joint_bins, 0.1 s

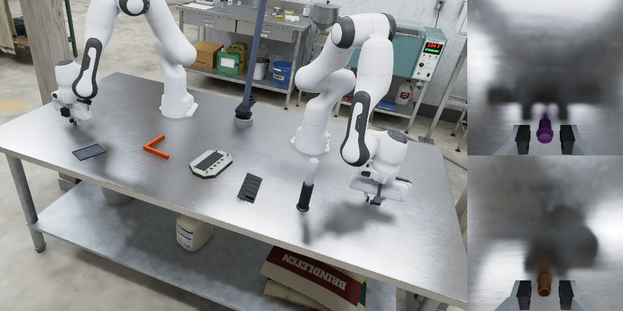R joints -25 29 -14 136 22 17 -54, 420 -695 22, 0 -1 -100, 9 100 -1, 27. L joints -23 24 -14 146 30 12 -66, 371 660 20, 0 0 -100, 0 -100 0, 29. Camera 1554 472 842, -80 -26 -54, -36 93 8

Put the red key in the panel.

128 128 128 128 128 128 128 0 128 128 128 128 128 128 128 1
